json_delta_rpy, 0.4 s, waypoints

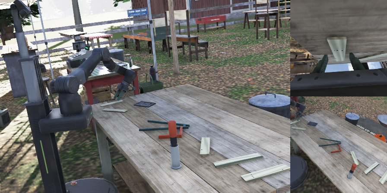R 301 535 40, -60 -29 -74, 44 -90 0, 62. Base. Camera 602 -1998 740, -3 96 -27, 99 -1 -11

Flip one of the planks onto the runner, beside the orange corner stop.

{"arm": {"position": {"x": -3.2, "y": -3.8, "z": -23.1}, "rotation": {"roll": 0.4, "pitch": -0.1, "yaw": -0.3}}}
